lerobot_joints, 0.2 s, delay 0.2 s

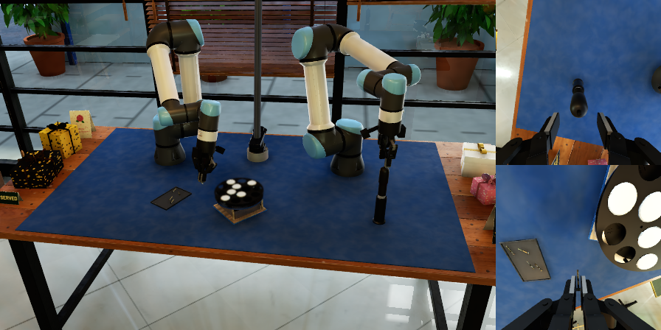R joints 27 0 126 135 104 -120, 428 -143 901, 24 -14 -96, 55 84 2, 6. L joints -37 -14 113 99 90 -112, 449 542 1036, -1 -1 -100, -97 -26 1, 55. Camera 2000 385 1867, -85 -19 -49, -19 98 -4
{"right_j1.pos": 27.3, "right_j2.pos": 0.5, "right_j3.pos": 125.8, "right_j4.pos": 135.2, "right_j5.pos": 103.6, "right_j6.pos": -120.3, "right_grip.pos": 7, "left_j1.pos": -37.0, "left_j2.pos": -13.9, "left_j3.pos": 112.6, "left_j4.pos": 98.6, "left_j5.pos": 90.1, "left_j6.pos": -112.1, "left_grip.pos": 64}

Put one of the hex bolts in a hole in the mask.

{"right_j1.pos": 43.6, "right_j2.pos": 9.6, "right_j3.pos": 121.5, "right_j4.pos": 141.4, "right_j5.pos": 122.7, "right_j6.pos": -107.5, "right_grip.pos": 0, "left_j1.pos": -37.1, "left_j2.pos": -14.0, "left_j3.pos": 112.6, "left_j4.pos": 98.6, "left_j5.pos": 90.0, "left_j6.pos": -112.2, "left_grip.pos": 64}
